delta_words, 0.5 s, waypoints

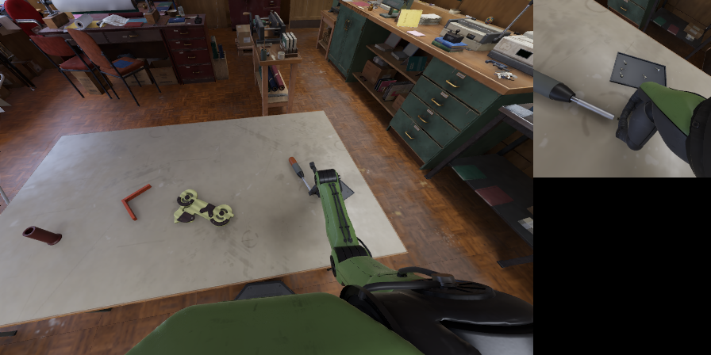R 218 735 435, -43 90 6, 86 39 32, 0, tips 18 41 105, 19 52 107, 7 44 64, -10 42 57. Base. Head -5 54. Camera 1505, 0 81 59, 100 0 0

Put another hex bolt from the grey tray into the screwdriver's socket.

R right 40 up 21 near 16 tipaway 2 cw 3 tipright 4 open 1t500503498i500498499m500500499r500500500 B500500499 E498497
